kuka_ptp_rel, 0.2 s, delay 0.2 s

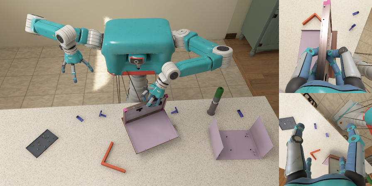R joints 141 91 -102 117 129 -99 -38, 336 -317 327, 0 1 -100, 0 100 1, 126, tips 0 -73 123, 72 0 123, 0 72 123, -72 0 123. L joints 101 53 -74 105 -81 57 -33, 492 30 227, 25 -52 -82, -38 -83 41, 2, tips 0 8 116, 7 0 116, 0 -8 116, -11 0 118. Torso joints 328. Base. Camera 1151 -21 1088, -65 2 -76, 3 100 -1

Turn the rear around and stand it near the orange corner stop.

R: PTP_REL {A1 0.04, A2 0.00, A3 0.03, A4 0.05, A5 0.03, A6 -0.01, A7 0.07}
L: PTP_REL {A1 -2.95, A2 0.22, A3 3.25, A4 -0.76, A5 6.13, A6 3.23, A7 -13.41}
L: GRIP(0.0)
